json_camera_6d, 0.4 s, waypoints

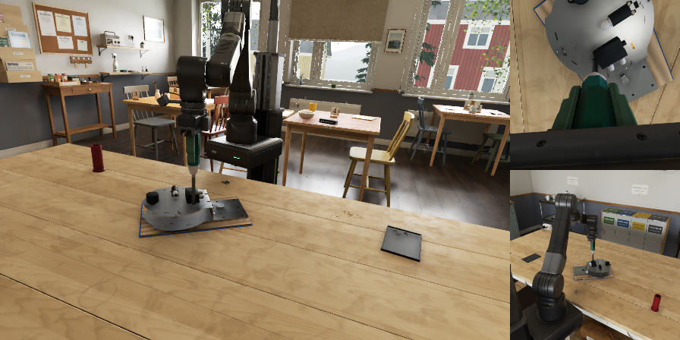R -171 -39 855, -6 94 35, 15 -33 93, 31. Base. Camera 1227, 5 -94 -34
{"arm": {"position": [-0.171, -0.039, 0.855], "rotation": [-0.986, -0.112, 0.121, 0.152, -0.335, 0.930], "gripper": 0.031}, "base": [0.000, 0.000, 0.000]}

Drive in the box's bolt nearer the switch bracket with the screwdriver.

{"arm": {"position": [-0.171, -0.039, 0.855], "rotation": [-0.986, -0.114, 0.121, 0.153, -0.331, 0.931], "gripper": 0.021}, "base": [0.000, 0.000, 0.000]}
